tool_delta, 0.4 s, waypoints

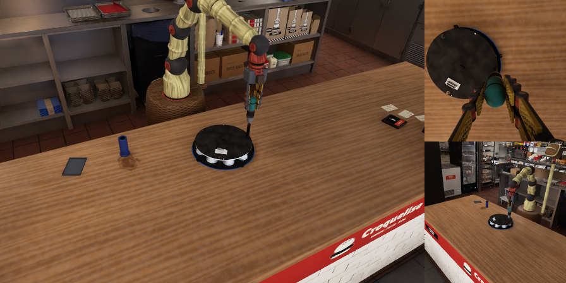R 207 761 1278, 0 100 -1, 90 1 44, 35. Base. Camera 988, 2 61 79, 100 -3 0

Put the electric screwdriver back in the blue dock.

R516452467499500500465 B500500500
